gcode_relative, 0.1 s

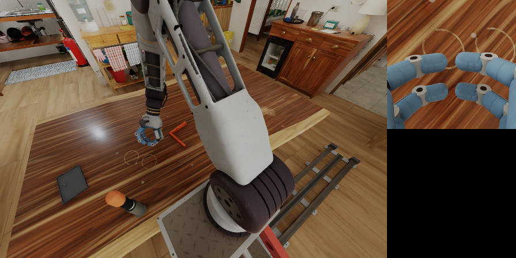R 689 134 841, -33 50 -80, 76 64 8, 7, tips 18 -11 130, 18 12 131, -18 11 131, -18 -12 131. Base. Head -34 50. Camera 279 147 1367, 53 -36 -77, -56 -83 0

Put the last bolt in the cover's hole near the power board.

G91 G1 X2.2 Y21.9 Z-0.8 A-1.0 B-1.6 C3.9 S7.3
